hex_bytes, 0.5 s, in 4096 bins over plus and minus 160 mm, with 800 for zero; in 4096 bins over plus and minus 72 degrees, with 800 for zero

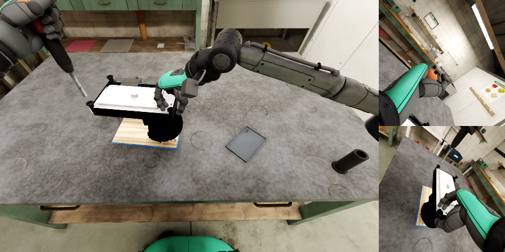R -51 318 330, -9 100 4, -89 -9 45, 31, tips 15 24 124, 24 70 126, 6 70 125, -10 41 66, -21 39 60. L -239 89 383, 88 -11 47, 48 11 -87, 0, tips 36 -64 103, 20 -37 69, 5 -35 69, -10 -32 62, -22 -32 59. Base. Camera 529, 0 77 64, 100 0 0

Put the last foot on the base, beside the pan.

7F8801645800800800AEA800800800800800800800800800800800800800800800800800800800800800FFF8008008008008008008008008008147F880F800800800800800800
